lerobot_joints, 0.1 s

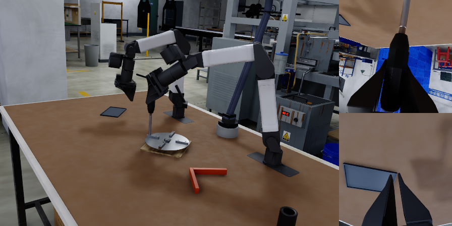R joints -20 -2 110 64 92 0, 293 -391 103, 12 -7 -99, 35 94 -3, 10. L joints 51 14 90 23 91 1, 380 -90 182, 52 -61 -60, 76 65 -1, 29. Camera 1032 922 531, -57 -76 -31, -81 58 6
{"right_j1.pos": -20.1, "right_j2.pos": -2.3, "right_j3.pos": 110.2, "right_j4.pos": 64.3, "right_j5.pos": 91.7, "right_j6.pos": 0.3, "right_grip.pos": 14, "left_j1.pos": 51.0, "left_j2.pos": 13.7, "left_j3.pos": 89.8, "left_j4.pos": 23.2, "left_j5.pos": 91.2, "left_j6.pos": 1.3, "left_grip.pos": 38}

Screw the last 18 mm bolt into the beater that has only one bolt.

{"right_j1.pos": -20.2, "right_j2.pos": -2.3, "right_j3.pos": 110.2, "right_j4.pos": 64.3, "right_j5.pos": 91.7, "right_j6.pos": 0.3, "right_grip.pos": 14, "left_j1.pos": 51.0, "left_j2.pos": 13.7, "left_j3.pos": 89.6, "left_j4.pos": 23.4, "left_j5.pos": 91.1, "left_j6.pos": 0.9, "left_grip.pos": 24}
